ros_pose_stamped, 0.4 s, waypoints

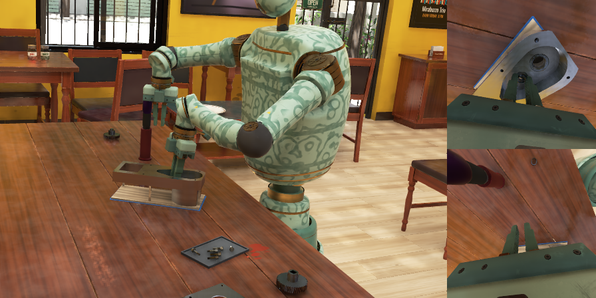R 404 -203 932, 0 0 -100, -90 43 0, 13. L 436 69 836, 14 0 -99, 1 100 0, 17. Base. Camera 1018 1610 1423, -41 -87 -29, -91 41 8
right_pose: {position: {x: 0.4041, y: -0.2028, z: 0.9315}, orientation: {x: -0.535, y: 0.845, z: -0.001, w: 0.001}}
right_gripper: {position: 0.0132}
left_pose: {position: {x: 0.4360, y: 0.0690, z: 0.8359}, orientation: {x: 0.003, y: 0.998, z: -0.002, w: 0.070}}
left_gripper: {position: 0.0166}
base: {forward: 0.0000, left: 0.0000, turn_left: 0.000}

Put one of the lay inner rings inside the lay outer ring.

right_pose: {position: {x: 0.4040, y: -0.2027, z: 0.9316}, orientation: {x: -0.535, y: 0.845, z: 0.000, w: 0.001}}
left_pose: {position: {x: 0.4360, y: 0.0698, z: 0.8318}, orientation: {x: 0.003, y: 0.998, z: -0.002, w: 0.070}}
left_gripper: {position: 0.0072}
